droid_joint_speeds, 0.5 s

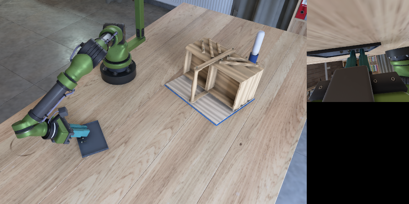R joints 57 69 -43 73 -4 140 -52, 141 -361 781, 26 74 -61, -94 34 0, 12. Camera 708 -728 1533, -41 59 -69, 82 57 1

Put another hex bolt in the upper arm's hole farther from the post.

[0.00, 0.00, 0.00, 0.00, 0.00, 0.00, 0.00, 1.00]
